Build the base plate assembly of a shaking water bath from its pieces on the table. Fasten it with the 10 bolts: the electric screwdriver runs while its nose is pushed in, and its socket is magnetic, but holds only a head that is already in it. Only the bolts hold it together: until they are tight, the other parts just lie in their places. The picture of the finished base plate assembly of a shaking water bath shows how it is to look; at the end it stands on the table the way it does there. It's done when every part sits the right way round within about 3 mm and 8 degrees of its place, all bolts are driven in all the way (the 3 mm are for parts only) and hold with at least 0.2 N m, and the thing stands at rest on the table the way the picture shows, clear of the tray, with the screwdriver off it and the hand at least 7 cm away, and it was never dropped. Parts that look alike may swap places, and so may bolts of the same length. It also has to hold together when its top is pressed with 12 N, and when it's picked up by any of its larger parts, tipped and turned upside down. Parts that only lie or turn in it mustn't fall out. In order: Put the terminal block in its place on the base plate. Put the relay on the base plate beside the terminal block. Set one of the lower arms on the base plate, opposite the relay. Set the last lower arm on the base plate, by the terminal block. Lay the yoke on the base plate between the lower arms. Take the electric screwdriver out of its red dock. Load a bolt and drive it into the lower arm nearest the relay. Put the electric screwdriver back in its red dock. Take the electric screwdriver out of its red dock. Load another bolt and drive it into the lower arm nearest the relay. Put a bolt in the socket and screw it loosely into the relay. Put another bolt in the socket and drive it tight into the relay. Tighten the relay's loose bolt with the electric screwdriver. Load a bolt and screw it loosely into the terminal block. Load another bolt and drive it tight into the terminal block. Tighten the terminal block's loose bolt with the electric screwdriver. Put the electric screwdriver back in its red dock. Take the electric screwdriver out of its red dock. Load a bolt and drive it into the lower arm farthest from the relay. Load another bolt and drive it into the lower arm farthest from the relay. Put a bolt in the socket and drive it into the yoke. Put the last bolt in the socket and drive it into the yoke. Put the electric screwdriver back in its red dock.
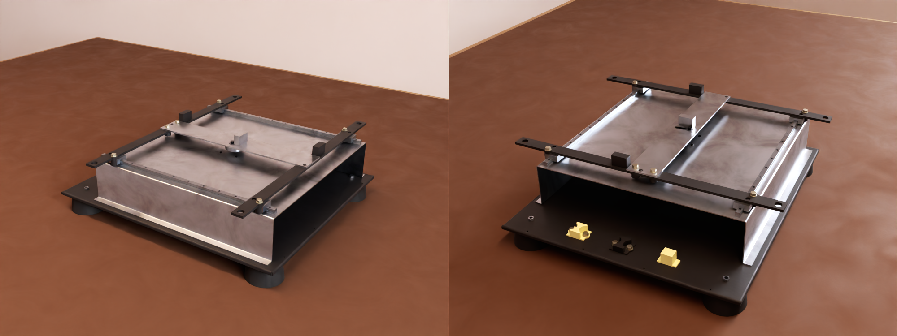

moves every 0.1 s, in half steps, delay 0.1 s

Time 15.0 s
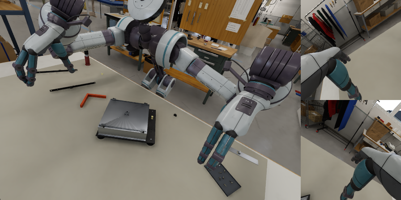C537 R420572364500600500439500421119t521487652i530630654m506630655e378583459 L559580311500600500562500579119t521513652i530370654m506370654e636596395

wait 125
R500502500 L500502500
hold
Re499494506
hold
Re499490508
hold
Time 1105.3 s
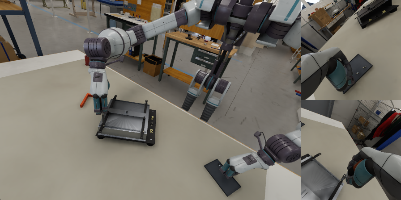C537 R462609369500600502513501401022t521535653i534577654m509578654e485562502 L616655328499600499598501522000t524451633i528435635m509445581e732534352

R528476493498494501500 L493486511482496497500
R549478491500490500500 L493478513475494494500
R568482489500486500500 L490474513469492494500
R583480485500482500500i499490497 L487472513467492494500
R592476480500478500500 L486472514464492493500
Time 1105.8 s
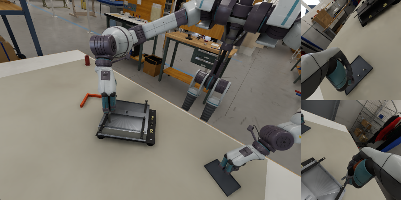C537 R472605367500600501520501402022t521535653i534577654m509578654e485562501 L614651330503598482597502526000t524451633i528435635m509445581e736539356

R598474478502478499500 L486474514464492493500
R599474479502478499500 L487476516465492492500
R595474480500478500500 L485476517467492494500
R593474482500478500500e506498467 L484474515465492492500
R594476483502478499500 L484474515465492492500
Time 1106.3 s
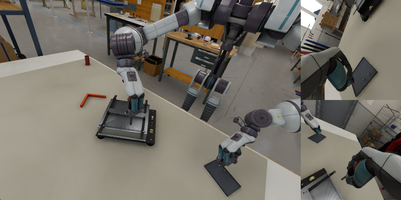C537 R498598361499600501540501408022t521535653i535577654m509578654e487564494 L611643332511588453594505532000t524450633i528435635m509445581e734548358

R594476483502478499500 L487476516465492492500e466536496
R596474482500478497500 L487478516465492492500
R594472483499478498500 L484478513465492492500
R597474484500478500500 L486478514467492491500
R599472482500478500500 L486476514464492490500
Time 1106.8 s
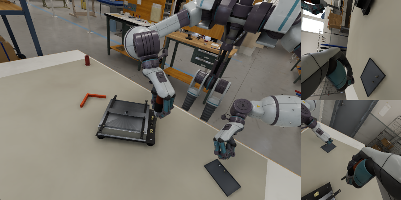C537 R524592356499600500558501419022t521535653i535577654m509578654e490564483 L607636335520568430592511537000t524450633i528435635m509445581e726558358

R599472482500478500500 L487476516464492490500
R597478484502478499500 L488478514465492492500
R596476482502478499500 L486478511465492492500e450538502
R595474480500478500500 L485480510467492491500
R595472480500478500500e528488439 L485480510466490489500
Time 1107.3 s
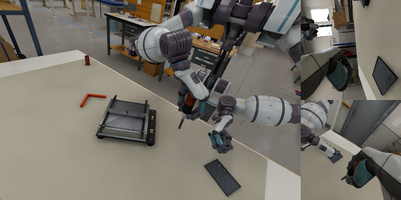C537 R551585351498600501574502433022t521535653i535576654m509578654e497563468 L604628338529542414590517539000t524450633i528435635m509445581e714569359

R596470482500478497500 L486482511467490491500
R597470484500478497500 L488484510472494494500
R596472485500480500500 L492488509479496496500
R594472483500480500500 L498492504489496496500
R593472482500478500500
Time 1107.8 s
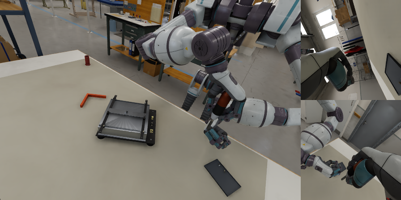C537 R577578346499600500586502449022t521535653i535576654m509578654e506560451 L601622340537517409589523540000t524450633i528435635m509445581e704577360

R595476480500478500500 L500500500499500498500
R586484482499480498500
R559512491499486498500
R529536497500494500500t502525493
R508540501
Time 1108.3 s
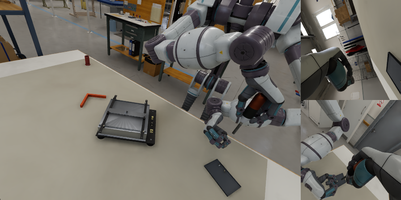C537 R600575341498600500594502466022t521535653i535576654m509578654e519558436 L601621340538514409589523540000t524450633i528435635m509445581e703577360

R500530503t502525492 Lt501497499
R498516501
hold
hold
hold
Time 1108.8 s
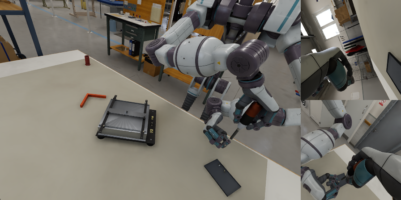C537 R601582342498600500594502466022t522535653i535577654m509578654e520562437 L601621340538514409589522540000t524450633i528435635m509445581e703577360

hold
hold
hold
L500500500
hold
hold
hold
hold
L500500500
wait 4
R500506500
R499518498
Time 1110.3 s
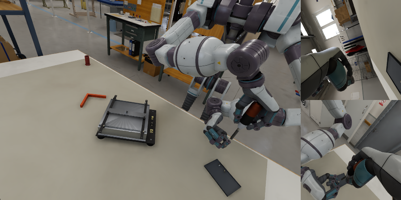C537 R601582342499600500594501466022t522535653i535577654m509578654e520562437 L601622340538514409589522540000t524450633i528435635m509445581e703577360

R497528497e501506507
R499532498
R499530498
R499528498
R499518498
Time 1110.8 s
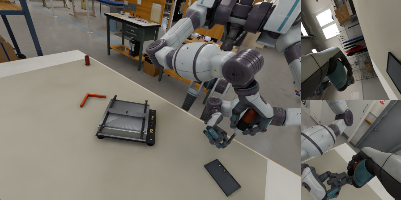C537 R601590341499600500594502466022t522535653i535577654m509578654e521564439 L601622340538514409589522540000t524450633i528435635m509445581e703577360

R500508500t502525492
R500504500
R500504500
R501504502
R501502502
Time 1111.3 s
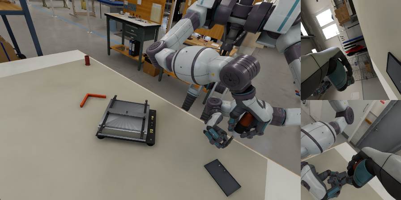C537 R601593341499600500594501466022t522535653i535577654m509578654e521566440 L601622340538514409589522540000t524450633i528435635m509445581e703577360

R500500500 L500498500
R499502498
hold
hold
hold
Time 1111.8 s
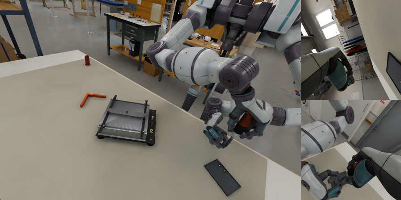C537 R601594341499600500594501466022t522535653i535577654m509578654e522566440 L601622340538514409589522540000t525450633i528435635m509445581e703577360

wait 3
R501500502500502500500
R500498503500512500500
R500498503500520500500
R503498503500524500500
R503498503500524500500
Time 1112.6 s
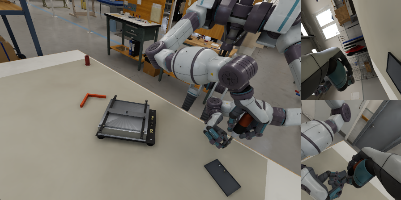C537 R601594341499600501590502457022t522535653i535577654m509578654e521567441 L601621340538514409589522540000t525450633i528435635m509445581e703577360

R501498502499524498500
R500500500499524498500
R498500501500524500500
R498498501500524500500
R500496500500524500500
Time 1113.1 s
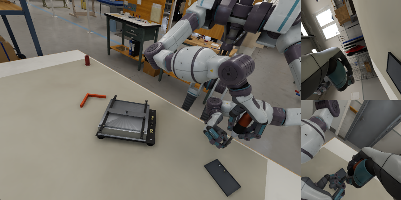C537 R601594341499600501579501439022t522535653i535577654m509578654e519570445 L601621340538514409589522540000t525450633i528435635m509445581e703577360

R499498498500524500500
R500498500498524501500
R502500499498524501500
R502500499500524500500
R500500500500524500500
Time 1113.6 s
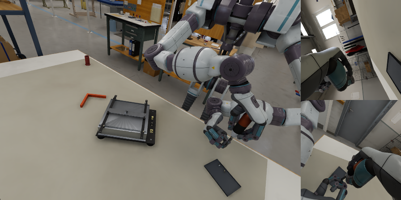C537 R601594341500600502561501421022t522535653i535577654m509578654e520573447 L601621340538514409589522540000t525450633i528435635m509445581e703577360

R501500502498524501500
R501498502498524501500
R500498500498524501500
R500498500500524500500
R500500500500524500500
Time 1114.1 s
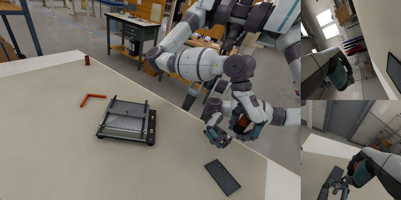C537 R601594341500600502541501409022t522535653i535577654m509578654e521576448 L601621340538514409589522540000t525450633i528435635m509445581e703577360

R500500500498524501500
R501498502498524501500
R501498502498524501500
R500498500498524501500
R500500500500524500500
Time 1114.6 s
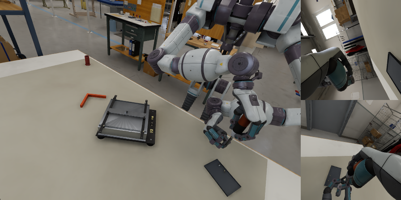C537 R601595341501600501519501402022t522535653i535577654m509578654e524579448 L601621340538514409589522540000t525450633i528435635m509445581e703577360

R500500500500524500500
R502498499498524501500
R502498499498524501500
R500498500500524503500
R500498500501524502500
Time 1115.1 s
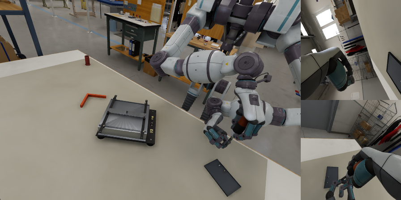C537 R601595341501600501496501400022t522535653i535577654m509578654e529582447 L601621340538514409589522540000t525450633i528435635m509445581e703577360

R500498500500524500500
R500500500498524501500
R500498500498524501500
R501498502498524501500 Li500502499
R503498500498524501500 Lt500497498
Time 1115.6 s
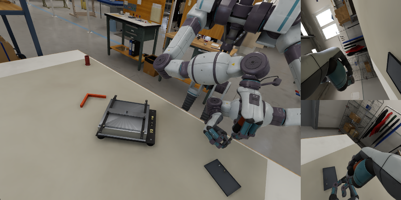C537 R601595341502600501473501404022t522535653i535577654m509578654e534584445 L601621340538514409589522540000t525450633i528435635m509445581e703577360

R502500499500524503500
R500500500501520502500
R500498500500512500500
hold
hold
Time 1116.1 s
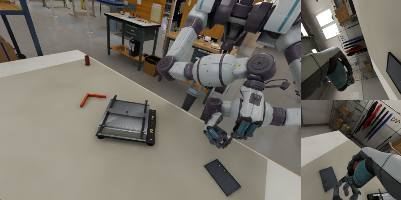C537 R601595341502600501457501410022t522535653i535577654m509578654e540586443 L601621340538514409589522540000t525450633i528435635m509445581e703577360

hold
Re587570525
Lt500498499i500501500
Lt501500500i500501500
Rm499487495 L499496498t500501500i500499500
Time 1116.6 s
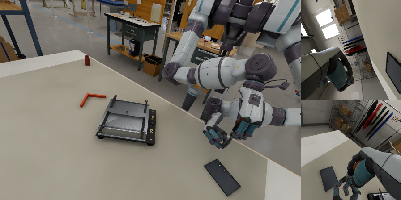C537 R601595341502600501457502410022t522535653i535576654m509578654e551595446 L601622340538514409589522540000t524450633i528435635m509445581e703577360

hold
Lt500502500i500498500
Li500498500
Lt500505500i499495500
Lt500505500i499493500m500501505
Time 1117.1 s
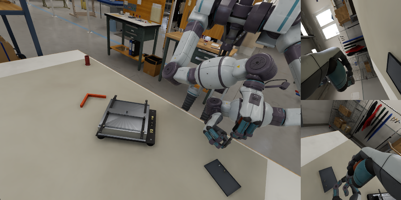C537 R601595341502600500457501410022t522535653i535577654m509578654e551594446 L601622340538514409589522540000t525452633i528432635m509445581e703577360

Lm500500507
Lm500501509
Lt500501500m500500507
hold
hold
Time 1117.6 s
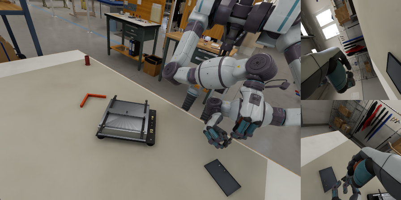C537 R601595341502600500457501410022t522535653i535577654m509578654e551594446 L601622340538514409589522540001t525457633i527426635m509446591e703577360

Lm500500501
R500496500
R500490500e488488492
R500478500e475474484
R500466500e467462475
R500460500e463454470
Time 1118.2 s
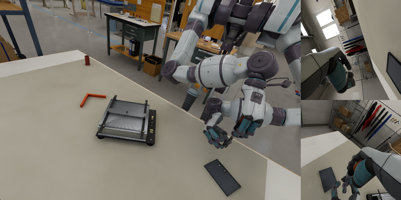C537 R601592341501600500457501410022t522535653i535577654m509578654e548592445 L601621340538514409589522540001t524458633i527426635m509446592e703577360

R501462502e463452470
R501468502e471460477
R500482500501500502500
hold
hold
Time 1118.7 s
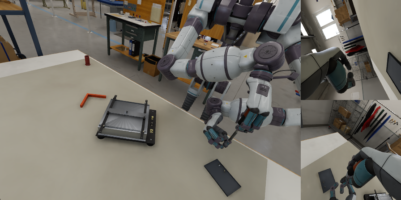C537 R601585341501600501457501410022t522535653i535577654m509578654e540582439 L601622340538514409589522540001t524458633i527426635m509446592e703577360

hold
hold
hold
hold
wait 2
Rt501525492
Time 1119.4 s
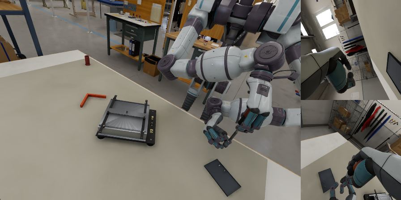C537 R601585341501600501457501410022t522535653i535577654m509578654e540582439 L601622340538514409589522540001t524458633i527426635m509446592e703577360

hold
hold
hold
hold
hold
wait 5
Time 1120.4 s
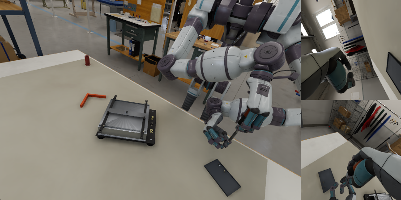C537 R601585341501600501457501410022t522535653i535577654m509578654e540582439 L601622340538514409589522540001t524458633i527426635m509446592e703577360

hold
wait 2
Le511512514
Le522528531
Le527534537
Le527534540
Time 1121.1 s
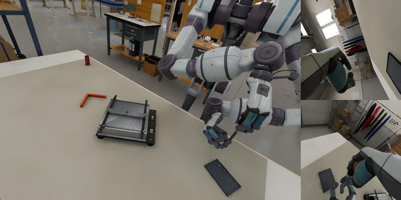C537 R601585341501600501457501410022t522535653i535577654m509578654e540582439 L601622340538515409589522540001t524458633i527426635m509446592e705580363

Le525534541
Le524532542
Rm499488495 Le524534545
Le522534546
Le520534548
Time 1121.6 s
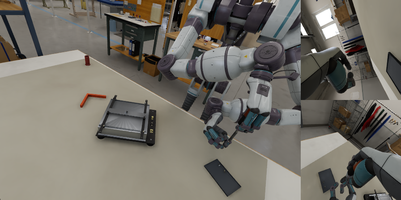C537 R601585341501600501457501410022t522535653i535577654m509578654e540582439 L601621340538515409589522541001t524458633i527426635m509446592e712590375

Le519532549
Le516532551
Le515532554
Le512532557
Le511532558
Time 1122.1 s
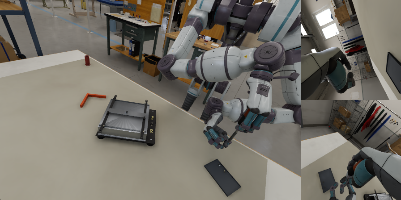C537 R601585341501600501457501410022t522535653i535577654m508578654e540582439 L601622340538515409589522541001t524458633i527426635m509446592e716599389

Le509532559
Le506532562
Le503530562
Rt500525492 Le501518543
hold
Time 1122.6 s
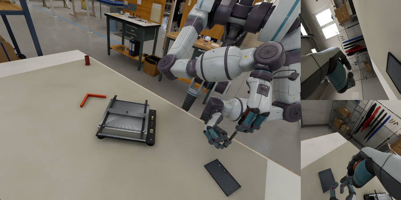C537 R601585341501600501457501410022t522535653i535577654m508578654e540582439 L601622340538515409589522541001t524458633i527426635m509446592e718608405

hold
Rt501525492
hold
hold
hold
R500496500i497490497
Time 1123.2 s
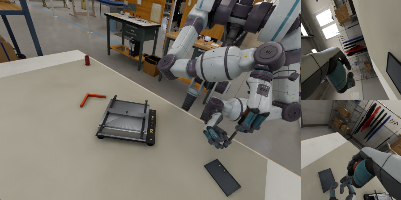C537 R601585341501600501457501410022t521535653i535577654m508578654e540582439 L601622340538514409589522540001t524458633i527426635m509446592e718609408

R500484500e485482491 L500510500501500502500
R497470503e468460482 L501520502501498504500
R482462509500498500500i498489496e443442487 L503520500504490512500
R465464520502496499500e420434500 L507516499506480521500
R438480537502492499500e393432530 L506510498507476525500
